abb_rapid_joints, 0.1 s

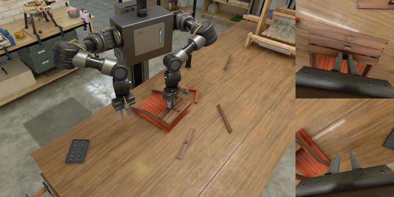R joints 119 49 -127 125 -68 7 -18, 431 -339 152, 0 0 -100, 0 -100 0, 30. L joints 103 -10 -115 93 -62 12 32, 450 -52 94, 0 0 -100, 33 -94 0, 17. Torso joints 681. Base. Camera 1226 -648 1008, -65 37 -66, 51 86 -3
T_ROB_R: MoveAbsJ [119.0,48.5,-126.9,125.0,-67.8,7.4,-18.2], vmax, fine, tool0;
T_ROB_R: g_MoveTo 29.6;
T_ROB_L: MoveAbsJ [103.1,-10.3,-114.6,92.7,-62.2,11.7,32.5], vmax, fine, tool0;
T_ROB_L: g_MoveTo 16.6;
Set_torso [680.9];
Set_base [0.0,0.0,0.0];

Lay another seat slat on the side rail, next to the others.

T_ROB_L: MoveAbsJ [102.8,-10.4,-114.9,92.4,-62.0,11.6,32.2], vmax, fine, tool0;
T_ROB_L: g_MoveTo 0.0;
Set_base [0.1,0.0,0.0];
